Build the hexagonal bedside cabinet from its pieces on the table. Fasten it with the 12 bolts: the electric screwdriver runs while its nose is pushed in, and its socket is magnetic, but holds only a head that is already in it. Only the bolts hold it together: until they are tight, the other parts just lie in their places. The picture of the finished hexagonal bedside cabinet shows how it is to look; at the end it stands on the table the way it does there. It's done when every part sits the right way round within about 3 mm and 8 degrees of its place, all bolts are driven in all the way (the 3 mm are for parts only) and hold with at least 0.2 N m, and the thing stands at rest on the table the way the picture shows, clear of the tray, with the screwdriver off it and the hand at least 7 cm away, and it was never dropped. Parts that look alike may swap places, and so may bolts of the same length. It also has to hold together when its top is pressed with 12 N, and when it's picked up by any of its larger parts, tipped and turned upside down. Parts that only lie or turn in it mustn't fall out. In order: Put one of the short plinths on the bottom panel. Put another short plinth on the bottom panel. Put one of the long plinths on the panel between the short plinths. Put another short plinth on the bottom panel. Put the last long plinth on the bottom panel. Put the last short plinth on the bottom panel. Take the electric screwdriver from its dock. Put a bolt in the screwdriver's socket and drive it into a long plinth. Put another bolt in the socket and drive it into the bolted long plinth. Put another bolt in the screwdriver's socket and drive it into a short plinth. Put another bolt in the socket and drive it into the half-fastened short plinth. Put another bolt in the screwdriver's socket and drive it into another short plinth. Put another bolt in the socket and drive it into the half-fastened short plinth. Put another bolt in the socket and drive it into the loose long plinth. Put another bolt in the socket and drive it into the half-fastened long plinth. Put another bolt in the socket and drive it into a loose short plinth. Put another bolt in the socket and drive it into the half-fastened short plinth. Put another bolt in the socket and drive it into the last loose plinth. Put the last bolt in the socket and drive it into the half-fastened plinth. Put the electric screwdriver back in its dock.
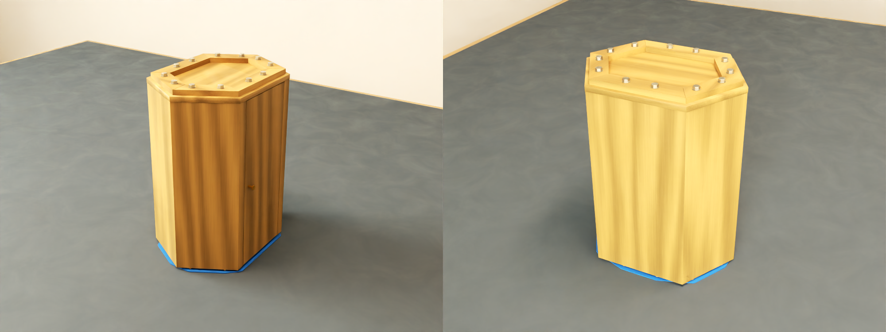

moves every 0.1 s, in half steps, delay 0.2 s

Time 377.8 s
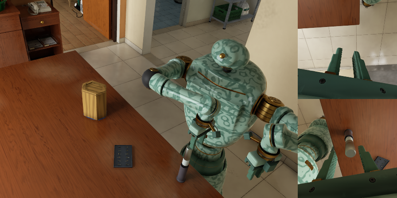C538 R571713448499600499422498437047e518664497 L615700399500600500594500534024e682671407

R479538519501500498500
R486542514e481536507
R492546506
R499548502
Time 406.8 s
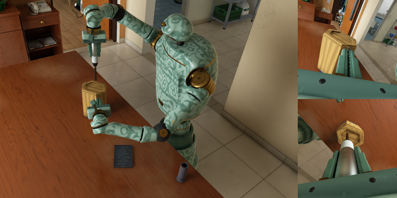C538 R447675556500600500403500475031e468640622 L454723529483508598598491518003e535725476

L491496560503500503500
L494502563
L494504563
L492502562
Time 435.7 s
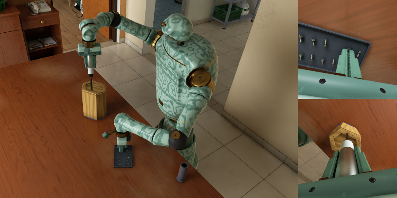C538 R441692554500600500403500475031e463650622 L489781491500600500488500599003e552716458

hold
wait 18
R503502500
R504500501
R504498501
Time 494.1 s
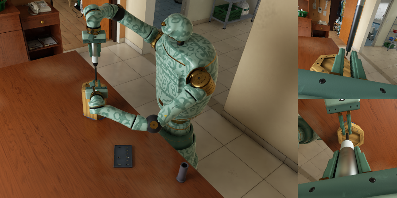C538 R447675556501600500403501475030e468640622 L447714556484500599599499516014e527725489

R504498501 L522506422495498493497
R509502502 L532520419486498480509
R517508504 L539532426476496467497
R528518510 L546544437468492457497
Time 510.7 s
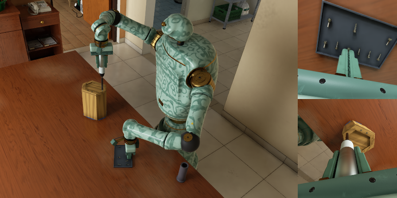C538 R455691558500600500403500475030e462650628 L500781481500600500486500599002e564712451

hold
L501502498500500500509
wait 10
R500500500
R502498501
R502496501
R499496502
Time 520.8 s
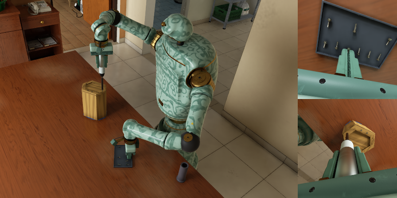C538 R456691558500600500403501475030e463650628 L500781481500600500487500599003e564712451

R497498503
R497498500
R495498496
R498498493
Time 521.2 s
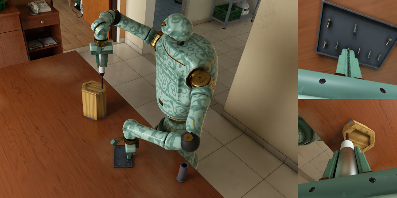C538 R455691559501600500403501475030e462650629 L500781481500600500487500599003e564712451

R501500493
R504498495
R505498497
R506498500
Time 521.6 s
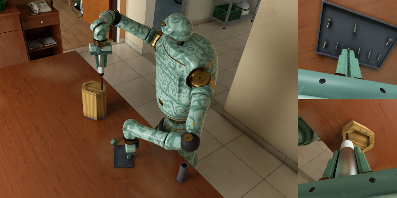C538 R455691558501600500403501475030e463650628 L500781481500600500487500599003e564712451

R500500503
R499500504
R500502503
hold
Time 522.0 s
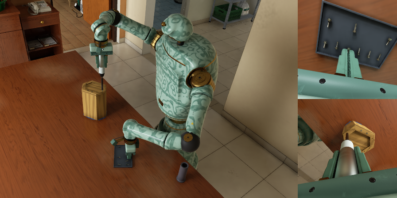C538 R455691558501600500403501475030e462650628 L500781481500600500487500599003e564712451

R502502501
hold
hold
hold
hold
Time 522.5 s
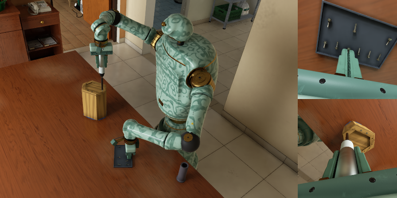C538 R455692558501600500403500475030e462650629 L500781481500600500487500599003e564712451

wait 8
R500502503
R498500506
R497498503
R497496497
R501496493
R502496494
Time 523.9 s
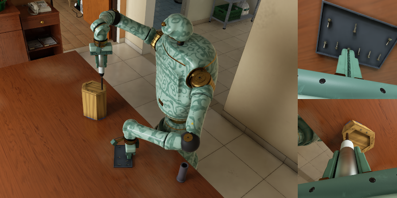C538 R455692558501600500403501475030e462651629 L500781481500600500486500599003e564712451

R505496497500500503500
R506496500
R506496502
R505496504
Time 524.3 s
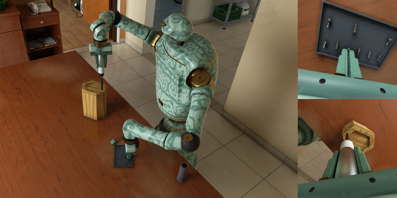C538 R455691557500600501403501475030e463650628 L500781481500600500486500599003e564712451

R503498505
R499498507
R498498506
R496496502
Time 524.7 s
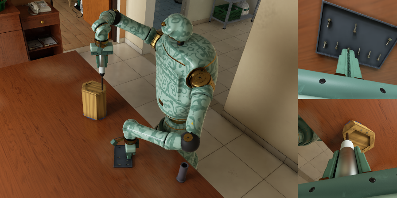C538 R456691558500600500403500475030e463650628 L500781481500600500486500599003e564712451

R497498497
R500500494
hold
R503502497
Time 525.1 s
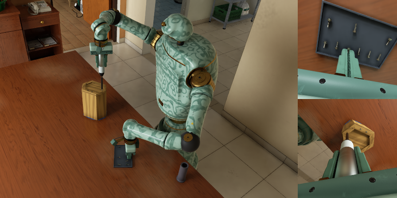C538 R455691559500600500403500475030e463650629 L500781481500600500486500599003e564712451

hold
hold
hold
hold
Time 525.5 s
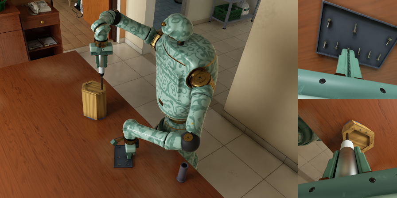C538 R455691558500600501403500475030e463650628 L500781481500600500486500599003e564712451

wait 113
R503500500
R503492500
R503482500
R503476500
R503478500
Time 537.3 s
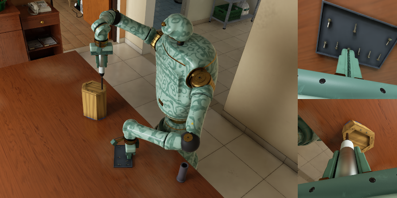C538 R455691558500600500403500475030e463650628 L500781481500600500486500599003e564712451

R500486500
R500494500
hold
hold
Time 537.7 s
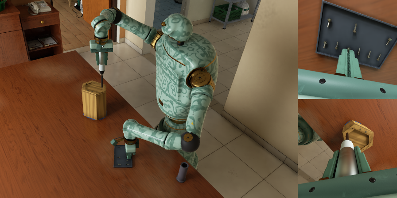C538 R455687558500600500403500475030e464648628 L500781481500600500486500599003e564712451

hold
hold
hold
hold
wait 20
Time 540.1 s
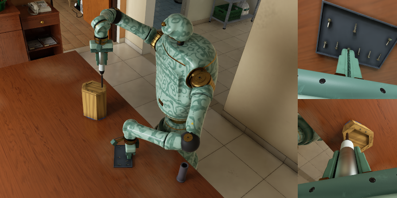C538 R455688558500600500403500475030e464648628 L500781481500600500486500599003e564712451

hold
hold
hold
hold
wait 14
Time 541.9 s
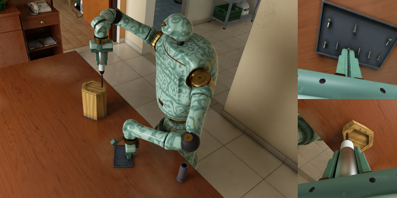C538 R455688558500600500403500475030e464648628 L500781481500600500486500599003e564712451

hold
hold
hold
hold
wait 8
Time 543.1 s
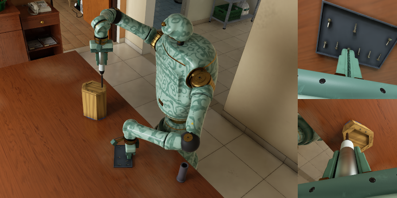C538 R455688558500600500403500475030e464648628 L500781481500600500486500599003e564712451

hold
hold
hold
hold
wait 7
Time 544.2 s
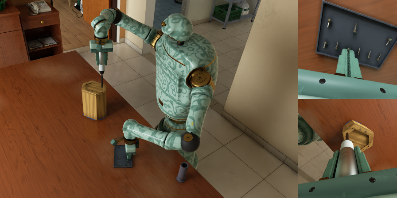C538 R455688558500600500403500475030e464648628 L500781481500600500486500599003e564712451

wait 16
R501502498
R501508498
R501510498
R500508500
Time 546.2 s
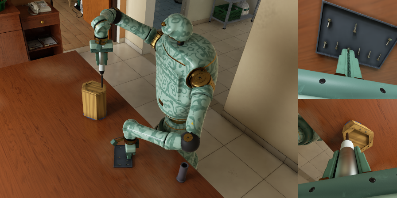C538 R455688558500600500403500475030e464648628 L500781481500600500486500599003e564712451

R500506500
R499506502
R499506502
R502506501
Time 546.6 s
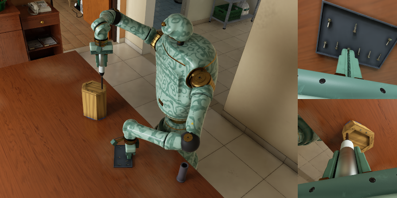C538 R455690558500600500403500475030e463649628 L500781481500600500486500599003e564712451

R502504501
hold
hold
hold
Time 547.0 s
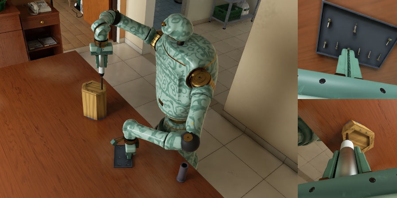C538 R455691558500600500403500475030e463650628 L500781481500600500487500599003e564712451

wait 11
R501500498
R501498498
R501498498
R503498497
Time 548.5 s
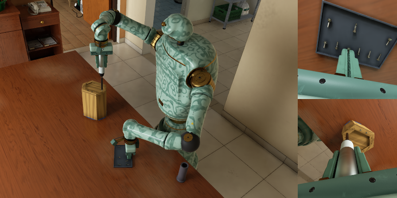C538 R455691558500600500403500475030e463650628 L500781481500600500486500599003e564712451

R504498498498500499500
hold
R500500500
R499500502
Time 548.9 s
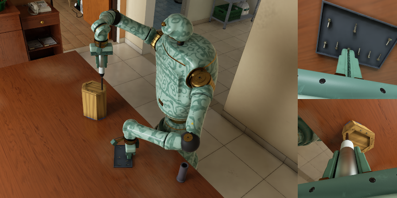C538 R455691557500600500403500475030e463650628 L500781481500600500486500599003e564712451

R499502502
R499504502
hold
hold
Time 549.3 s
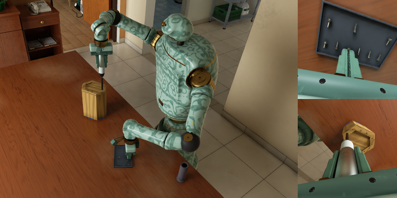C538 R455692558501600500403501475030e463650628 L500781481500600500487500599003e564712451

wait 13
R499500502
hold
R496500502
hold
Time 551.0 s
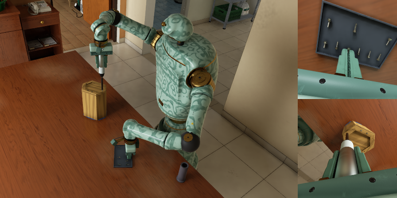C538 R455692558501600500403501475030e462650628 L500781481500600500487500599003e564712451

hold
hold
R500502500
R501504498
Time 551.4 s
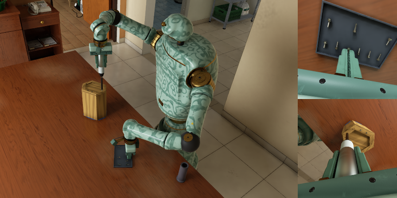C538 R454691558501600500403501475030e463650628 L500781481500600500486500599003e564712451

R504504498
hold
hold
hold
hold
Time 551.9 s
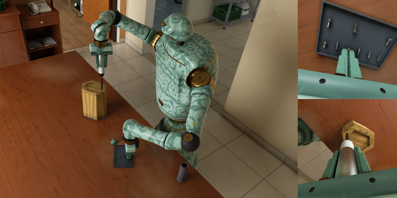C538 R455692558500600500403500475030e463650628 L500781481500600500486500599003e564712451

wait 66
L501498498
L501492498
L500478500
L499464504502502501500
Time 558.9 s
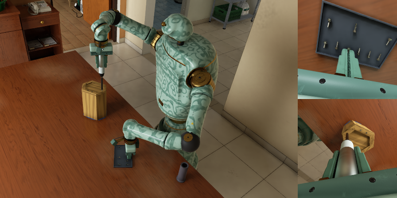C538 R455692558500600500403500475030e463650628 L500781481500600500486500599003e564712451

L488454514510510503500
L473450529522524508500
L462450542534534513500
L459452549541540516500
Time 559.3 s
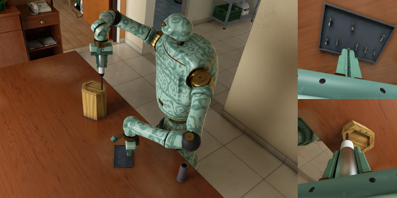C538 R455692558500600500403500475030e463650628 L499775482499600503489497599003e564709450

L455452553544544519500
L451450555543544523500
L449446554543542526500
L448446553544540532500
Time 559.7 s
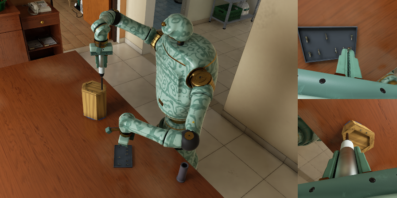C538 R455692558500600500403500475030e463650628 L490764491493595531519471594003e562709450

L448444553544536535500
L446442554542534538500
L448442553540532539500
L448444553540530542500
